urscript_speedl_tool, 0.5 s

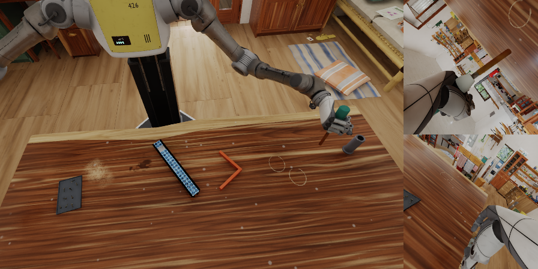R -822 773 239, 0 100 0, 19 0 -98, 24, tips 15 23 122, 17 79 123, 7 47 80, -11 44 71. L 516 606 415, 79 0 -61, 61 0 79, 0, tips 22 -63 116, 21 -39 75, 6 -39 74, -10 -35 68. Base. Camera 869, -2 83 56, 100 2 0

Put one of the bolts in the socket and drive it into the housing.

speedl(in_tool([0.001, 0.000, -0.001, 0.00, 0.00, 0.00]), a=5) # right
rq_move(197) # right
set_thumb([0.000, 0.000, 0.000]) # right
set_index([0.000, 0.000, 0.000]) # right
set_middle([0.000, 0.000, 0.000]) # right
set_ring([0.000, 0.000, 0.000]) # right
speedl(in_tool([0.001, 0.001, 0.001, 0.00, 0.00, 0.00]), a=5) # left
rq_move(255) # left
set_thumb([0.000, 0.000, 0.000]) # left
set_index([0.000, 0.000, 0.000]) # left
set_middle([0.000, 0.000, 0.000]) # left
set_ring([0.001, 0.000, 0.002]) # left
set_base([0.000, 0.000, 0.000])
